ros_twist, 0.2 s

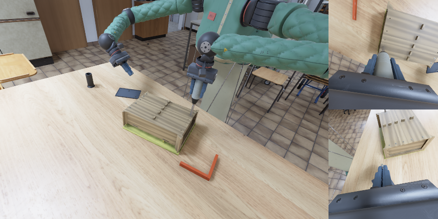R 675 -81 170, -35 65 -67, 88 47 0, 2. L 539 314 233, 2 1 -100, 47 -88 0, 37. Base. Camera 1028 725 621, -48 -61 -63, -83 55 9

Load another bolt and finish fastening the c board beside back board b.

right_twist: {linear: {x: 0.000, y: 0.000, z: 0.000}, angular: {x: 0.00, y: 0.00, z: 0.00}}
right_gripper: {position: 0.000}
left_twist: {linear: {x: -0.002, y: 0.000, z: -0.014}, angular: {x: 0.00, y: 0.00, z: 0.00}}
left_gripper: {position: 0.027}
cmd_vel: {linear: {x: 0.000, y: 0.000}, angular: {z: 0.00}}
